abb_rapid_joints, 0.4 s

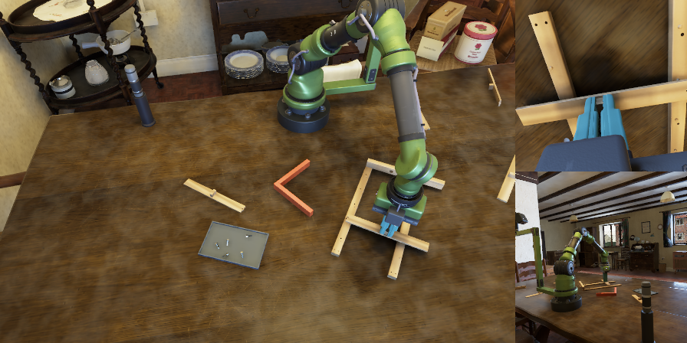R joints -23 43 -17 87 -2 61 19, 476 94 795, -1 0 -100, -57 -82 0, 7. Camera 884 -242 1508, -66 6 -74, 14 99 -4
MoveAbsJ [-22.6,43.1,-16.8,87.2,-1.7,60.8,19.4], vmax, fine, tool0;
g_MoveTo 6.8;

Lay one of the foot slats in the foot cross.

MoveAbsJ [-22.7,43.4,-16.7,87.1,-1.5,60.5,19.6], vmax, fine, tool0;
g_MoveTo 0.0;
